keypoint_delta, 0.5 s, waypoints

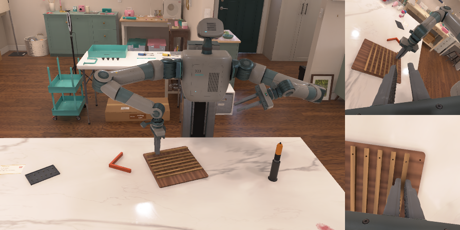R -62 981 1470, -1 100 0, -35 0 94, 8. L 359 676 1448, -91 42 -3, -32 -65 69, 24. Base. Camera 1775, 1 45 89, 100 -3 0

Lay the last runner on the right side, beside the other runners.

R499510500500499508506499493 L500500500500500500500500500 B500500500
